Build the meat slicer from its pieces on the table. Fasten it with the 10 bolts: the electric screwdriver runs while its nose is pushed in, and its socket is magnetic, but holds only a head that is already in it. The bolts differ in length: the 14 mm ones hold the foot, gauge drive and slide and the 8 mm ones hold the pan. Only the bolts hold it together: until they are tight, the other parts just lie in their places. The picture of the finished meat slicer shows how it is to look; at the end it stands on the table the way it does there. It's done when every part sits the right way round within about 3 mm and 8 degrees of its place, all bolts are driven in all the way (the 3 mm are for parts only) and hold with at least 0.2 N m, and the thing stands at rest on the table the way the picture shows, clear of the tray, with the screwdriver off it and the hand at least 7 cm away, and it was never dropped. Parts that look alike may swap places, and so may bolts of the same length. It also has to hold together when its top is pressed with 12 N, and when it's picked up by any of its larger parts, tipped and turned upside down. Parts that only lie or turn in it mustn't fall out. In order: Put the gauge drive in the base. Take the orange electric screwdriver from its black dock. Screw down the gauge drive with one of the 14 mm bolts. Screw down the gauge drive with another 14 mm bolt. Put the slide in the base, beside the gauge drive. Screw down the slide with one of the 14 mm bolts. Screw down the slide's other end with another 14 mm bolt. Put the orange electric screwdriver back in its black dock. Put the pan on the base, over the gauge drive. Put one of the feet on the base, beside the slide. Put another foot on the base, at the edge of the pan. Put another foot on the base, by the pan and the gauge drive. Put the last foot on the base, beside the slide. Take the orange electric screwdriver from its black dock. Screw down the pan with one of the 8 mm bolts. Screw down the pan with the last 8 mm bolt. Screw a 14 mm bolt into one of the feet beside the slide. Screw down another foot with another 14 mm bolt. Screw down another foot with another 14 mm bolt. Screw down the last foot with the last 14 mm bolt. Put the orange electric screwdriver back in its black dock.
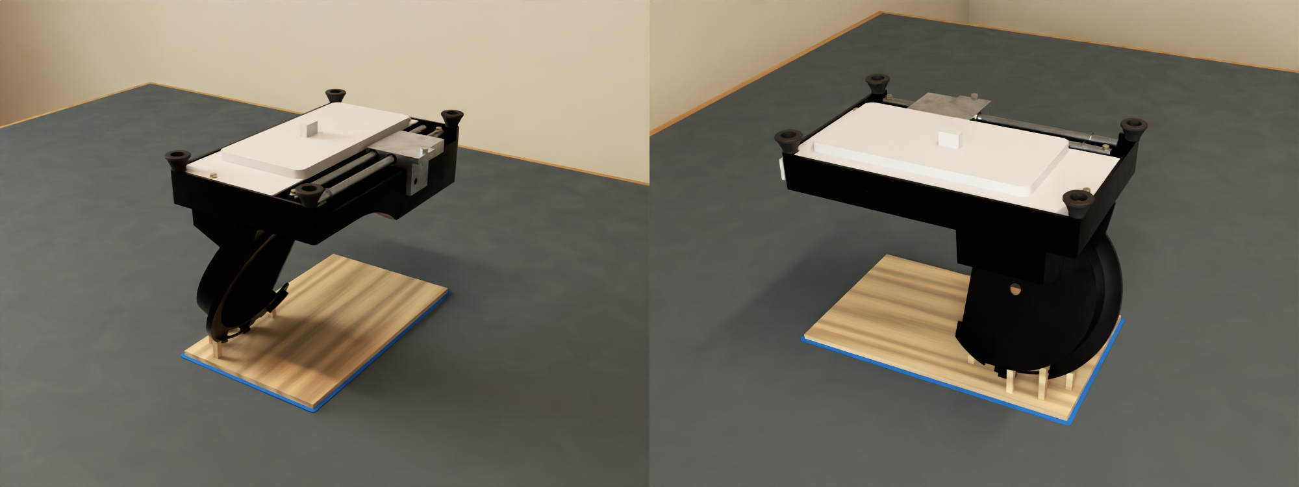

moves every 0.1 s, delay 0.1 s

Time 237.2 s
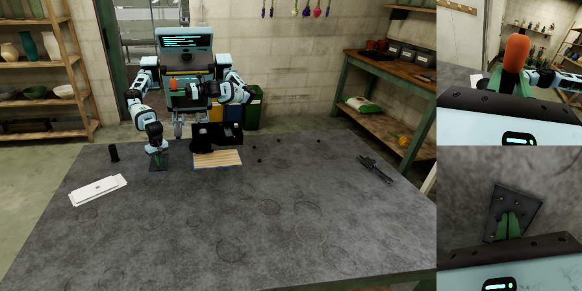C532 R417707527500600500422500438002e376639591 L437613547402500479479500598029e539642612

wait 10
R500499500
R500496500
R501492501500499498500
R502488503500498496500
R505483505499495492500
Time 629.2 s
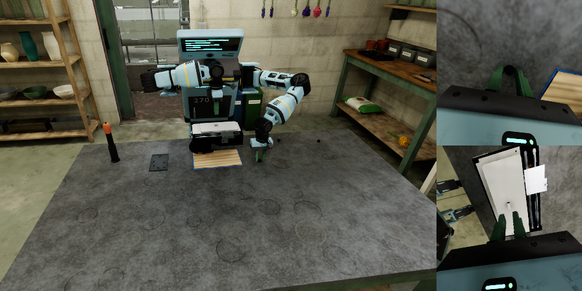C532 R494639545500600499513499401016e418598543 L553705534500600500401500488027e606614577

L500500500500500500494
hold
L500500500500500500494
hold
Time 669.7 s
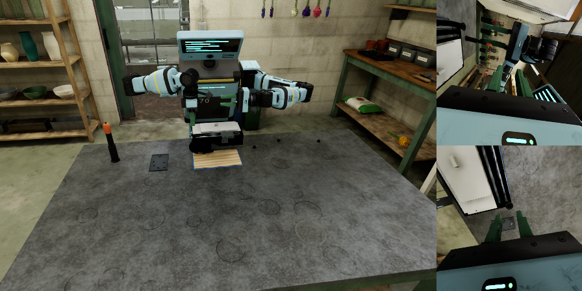C532 R466641519501600498513498401031e395603546 L499618534401498489502400499027e614627588

B456499501
B451499501
B454499501
B464499500
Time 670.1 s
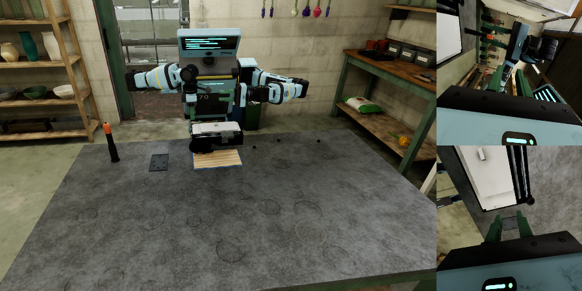C532 R464640540501600498513497401031e393603568 L497617555401498489502400499027e612627610

B480499500
hold
hold
hold
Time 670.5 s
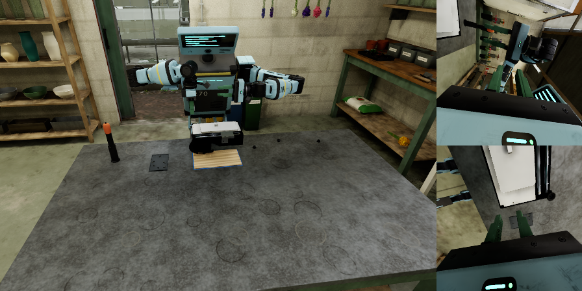C532 R463640548501600497513497401031e392603574 L496617563401498488502400499027e611627616

hold
hold
hold
hold
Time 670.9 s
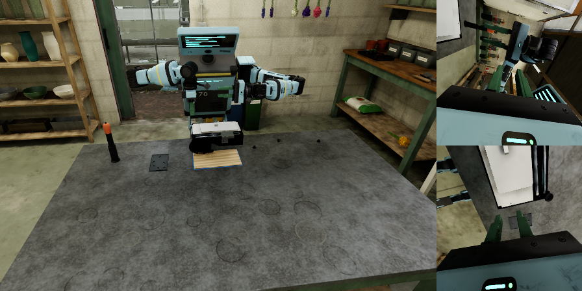C532 R463640547501600498513498401031e392603573 L496617562401498489502400499027e611627615

hold
hold
hold
hold
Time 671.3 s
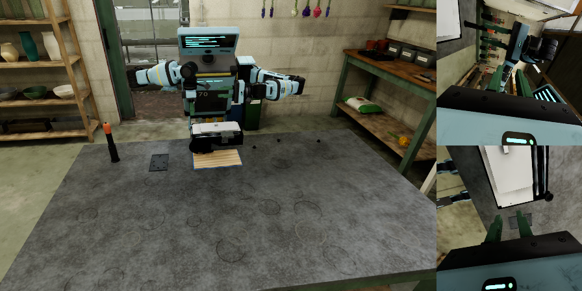C532 R463641547501600498513498401031e392603573 L496618562401498489502400499027e611627615

hold
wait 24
L504500501500500498500
L509500502501500496500
L518502503501500493500
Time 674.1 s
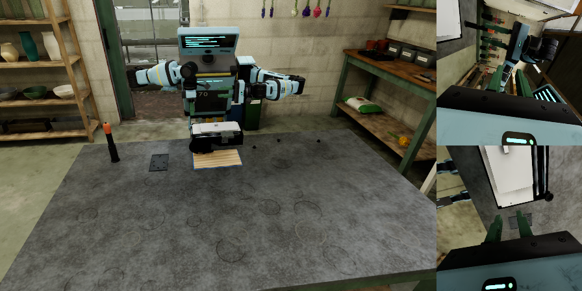C532 R463641547501600498513498401031e392603573 L497618562401499488501400499027e612627616

L527504504501500489500
L535504505501500486500
L540505505502500484500
L542505505502500483500
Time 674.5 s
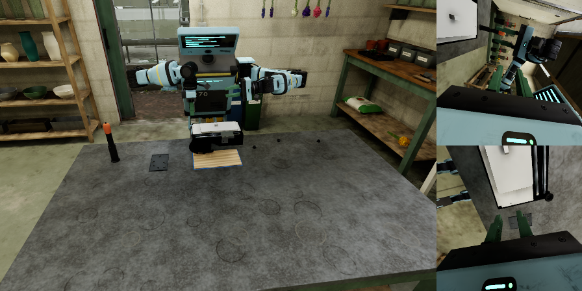C532 R463641547501600498513498401031e392603573 L508619564402515488486401497027e616619624

L541504505502500483500
L539507505502500482500
L536512505503501482500
L529519504503501483500
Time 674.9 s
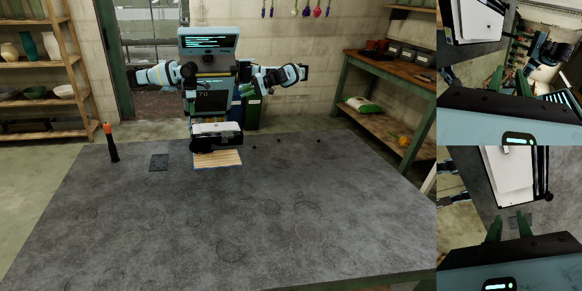C532 R463641547501600498513498401031e392603573 L526621566409540489461408495027e620614634

L522528503502500483500e501494505
L516536502502500483500
L511541501502501482500
L509545500502501482500
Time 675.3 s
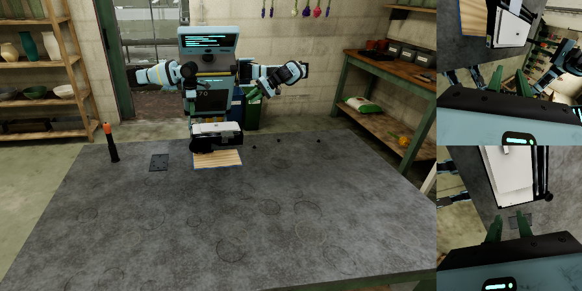C532 R463640547501600498513498401031e392602573 L537633567422562491438422492027e621612636

L508545499502500483500
L508545500502500483500e496498491
L508544501502500483500
L509542501502500483500
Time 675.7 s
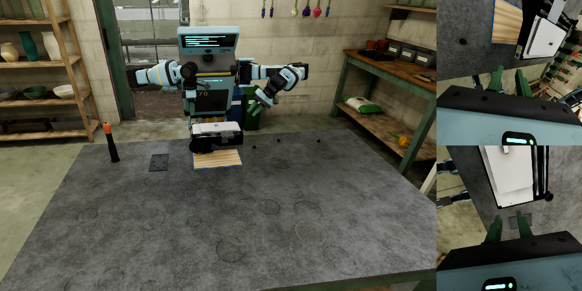C532 R463641547501600498513498401031e392603573 L541653567441581494420441490027e619612632

L509542500502500483500
L509543501502500483500
L509542502502500482500e491498481
L509541502502500482500
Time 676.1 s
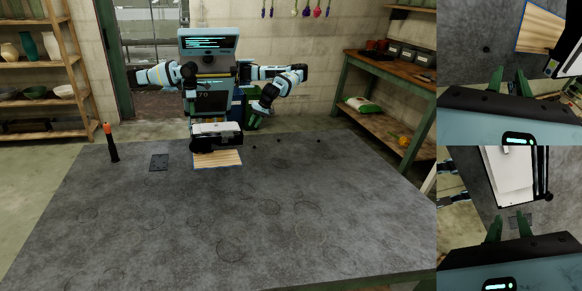C532 R463640547501600498513498401031e392604573 L545672567464593496407464489027e617613626

L510542502502500483500
L510539502502500485500
L509532501501500486500e488502481
L506524502501500489500
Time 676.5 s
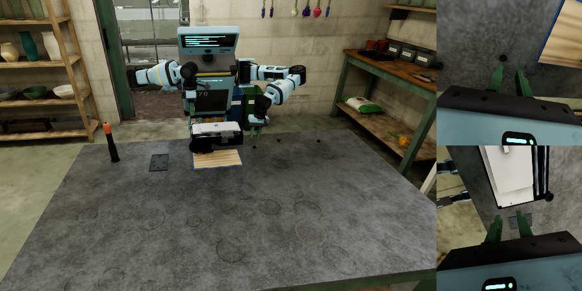C532 R463641547501600498513498401031e392603573 L549690568489599499401489488027e612614617

L503515501500500493500
L502508501500500497500
hold
hold
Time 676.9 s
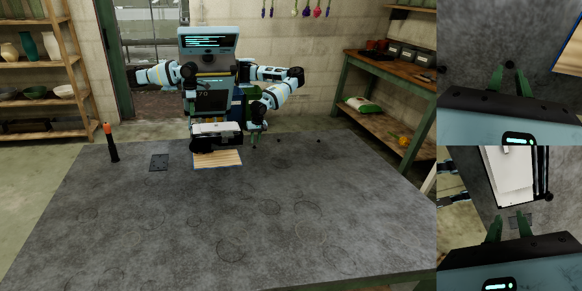C532 R463641547501600498513498401031e392603573 L551698569500600500401500488027e608615612

hold
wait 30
L499501500
L499504500
L499508500
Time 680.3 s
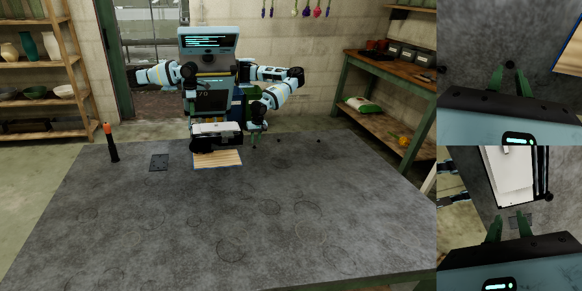C532 R463641547501600498513498401031e392603573 L551698569500600500401500488027e608615612

L499511500
L499512500
L499511500
L499509501
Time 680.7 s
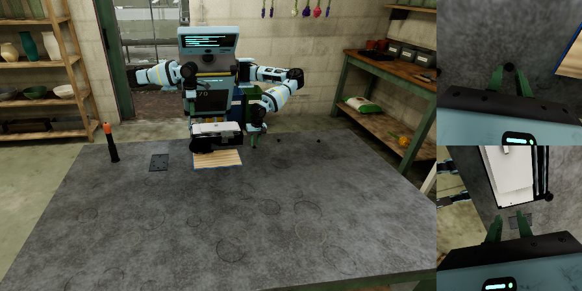C532 R463641547501600498513498401031e392603573 L550702569500600500401500488027e608617611

L500506501
hold
L500501500
hold
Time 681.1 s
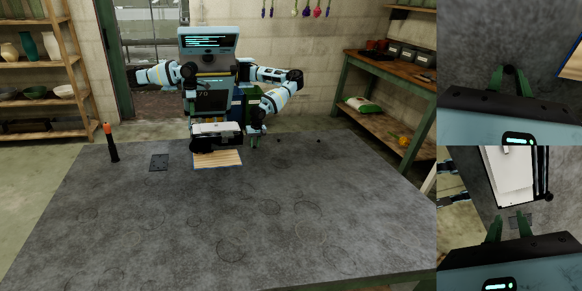C532 R463641547501600498513498401031e392603573 L550705569500600500401500488027e607618610

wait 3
L500500500500500500494
hold
hold
L500500500500500500494
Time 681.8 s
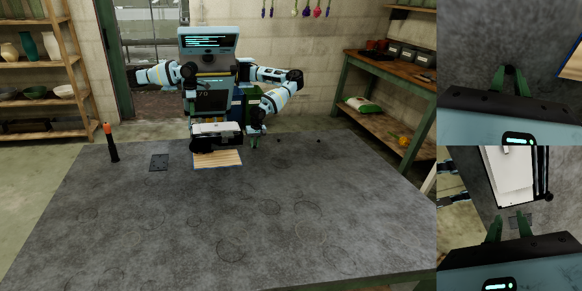C532 R463641547501600498513498401031e392603573 L550705569500600500401500488021e607618610

hold
L500500500500500500494
hold
L500500500500500500494
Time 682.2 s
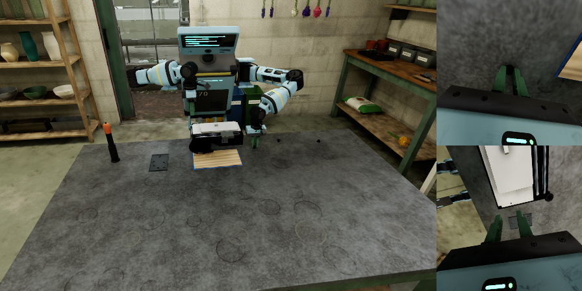C532 R463641547501600498513498401031e392603573 L550705569500600500401500488015e607618610

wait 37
R502499501500500497500 L500497500
R504498502501500493506 L500494500
R506496505502500488500 L498487500500500501500e502492503
R509493507503500482500 L497480499500500504500
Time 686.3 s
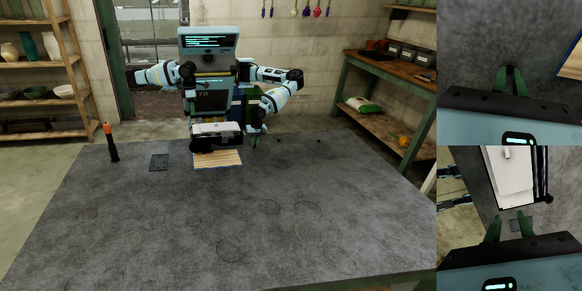C532 R464640547508600499513498401037e390604574 L550703569500600500401500488015e607618611

R512490508503500476500 L495471498499500507500
R515488509504500473500 L493464498498500511500
R515487509505500471500 L491459498498500514500
R515487509505500470500 L491457499498500516500e512492522
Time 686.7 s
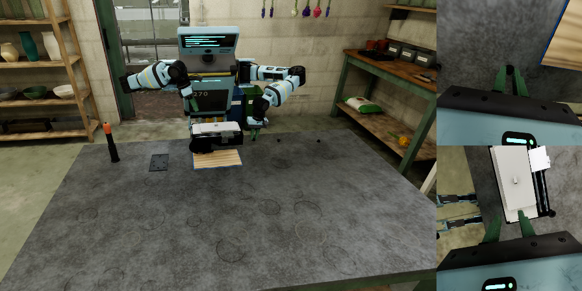C532 R470635551544590503512498401037e381611576 L548689568487599498402487488015e611614616

R514486509504500470500 L491457499498500517500
R514484509504500470500 L491456498498500517500
R514484509505500471500 L490458499499500517500
R513483508505500471500 L489456499498500517500
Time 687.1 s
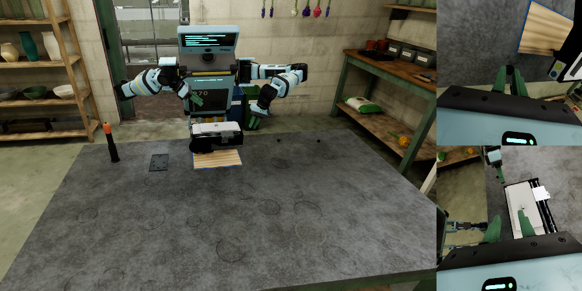C532 R477628556582557508511499401037e369627582 L543668568459591495409459489015e617612627

R512483508505500471500 L489455498498500517500
R510483509505500471500 L490454498498500517500
R509485508504499473500 L490455498498500517500
R508487506504499478500 L491456497498499516500e502497508
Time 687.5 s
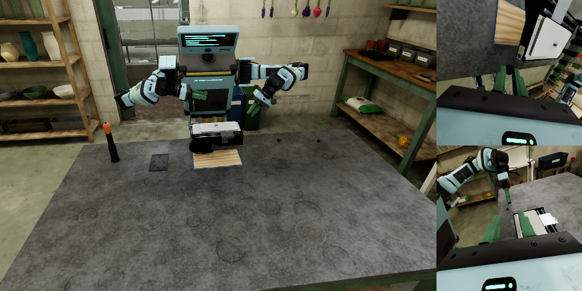C532 R481621559597522511511500401037e366638586 L539650567440580492421440490015e619612632

R506491505503499484500e504524503 L493456497498499517500
R504494504502500490500 L492456499498500517500
R502495502501500494500 L487458499498500517500
L481467498498500517500
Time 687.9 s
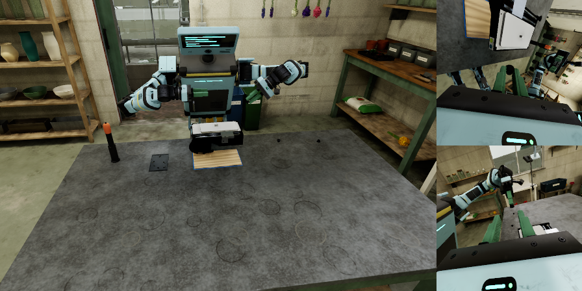C532 R483617561599501511511501401037e367649588 L535630566422562489439421492015e620611635

L473476496498500517500
L465484496498500517500
L457490495498500518500
L454495494498500518500e492509478
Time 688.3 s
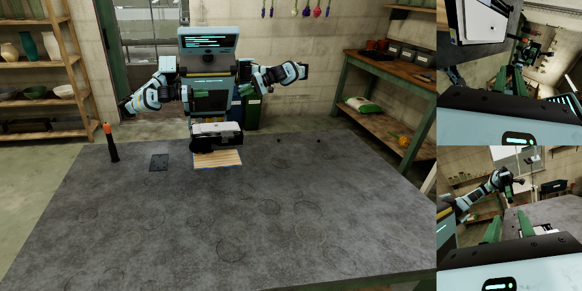C532 R484617560599500512512502401037e368650588 L522620565409539488461408495015e619612632

L453497494498500518500
L454496495497500518500
R500501500 L459497496498500516500
L465496496498499514500
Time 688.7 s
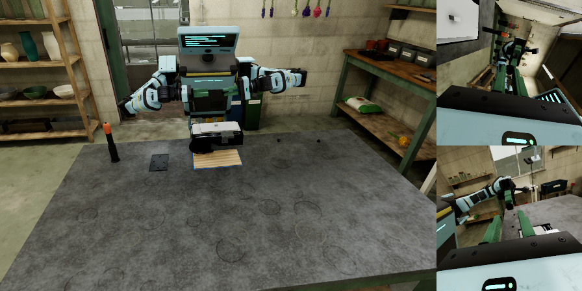C532 R484617560599500512512502401037e368650588 L501618563402513488487401498015e614618621

L474497497498499511500
L484499498499500507500
L493499500
L498500500500500501500
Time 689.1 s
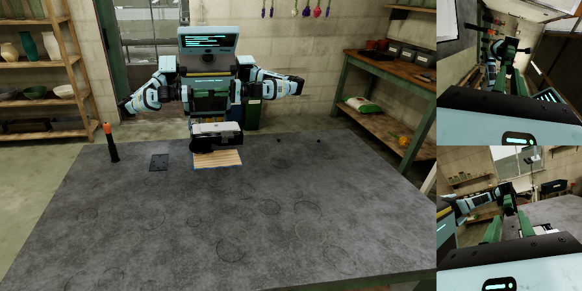C532 R484617560599500512512502401037e368650588 L491617561401499487501400499015e609627612

hold
hold
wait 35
R501500500
R504500501
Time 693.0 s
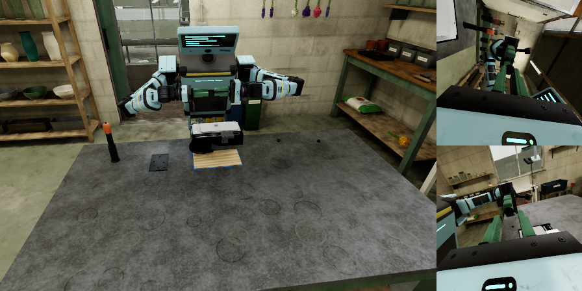C532 R484617560599500512512502401037e368650588 L491617561401499487501400499015e609628612

R507500501
R510500501
R511500501
R511500501
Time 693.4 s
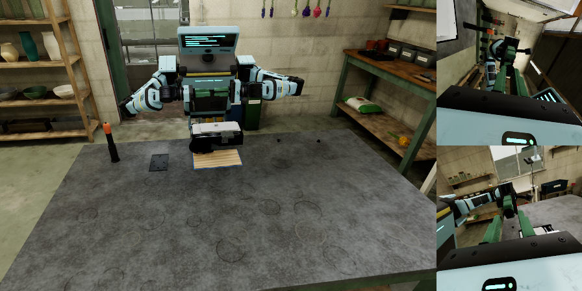C532 R487617561599500512512502401037e370649586 L491617561401499487501400499015e609628612

R509500502
R505500501
R502500501
hold
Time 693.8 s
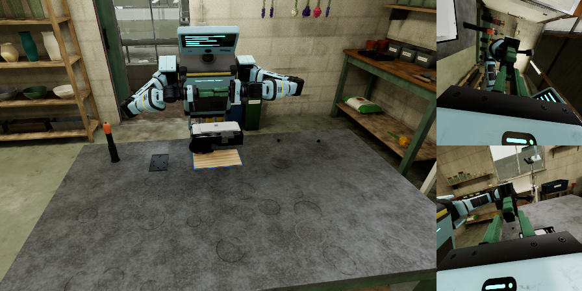C532 R490617561599500512512502401037e372649585 L491617561401499487501400499015e609628612

hold
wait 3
R500500500500500500494
hold
R500500500500500500494
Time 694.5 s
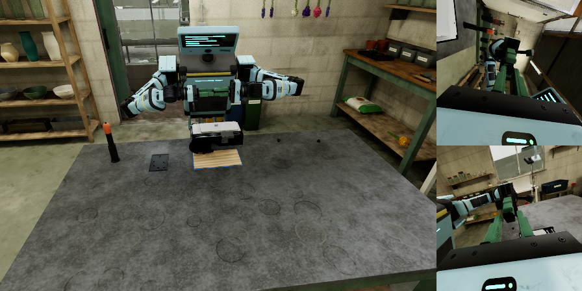C532 R490617561599500512512502401031e372649585 L491617561401499487501400499015e609628612

R500500500500500500494
R500500500500500500494
R500500500500500500494
R500500500500500500494
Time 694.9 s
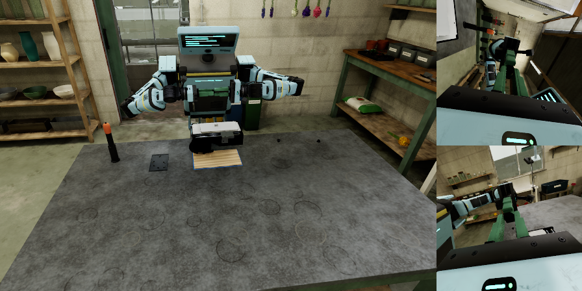C532 R490617561599500512512502401022e372649585 L491617561401499487501400499015e609628612

hold
R500500500500500500494
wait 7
L500500500500500500514
L500500500500500500507
hold
hold
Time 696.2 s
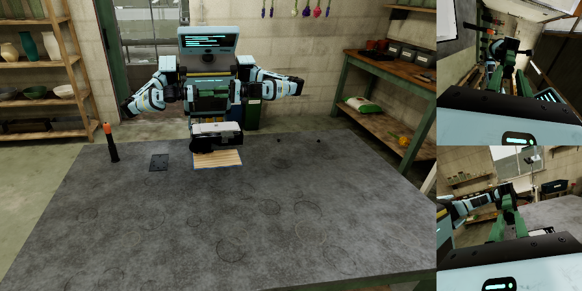C532 R490617561599500512512502401022e372649585 L491617561401499487501400499022e609628612

L500500500500500500505
hold
L503500501
L507500501
